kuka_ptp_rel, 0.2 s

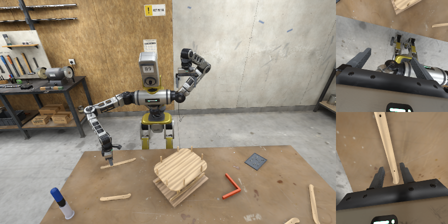R joints 79 59 -99 99 -99 73 113, 437 -301 44, 1 0 -100, 95 31 1, 43. L joints 10 138 39 99 -26 115 -141, 226 256 537, 0 -1 -100, 0 -100 1, 110. Torso joints 381. Base. Camera 1263 162 944, -86 -3 -51, -1 100 -4

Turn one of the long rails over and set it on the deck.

R: PTP_REL {A1 -0.49, A2 -0.18, A3 -0.13, A4 -0.27, A5 -0.30, A6 -0.52, A7 -0.05}
R: GRIP(43.9)
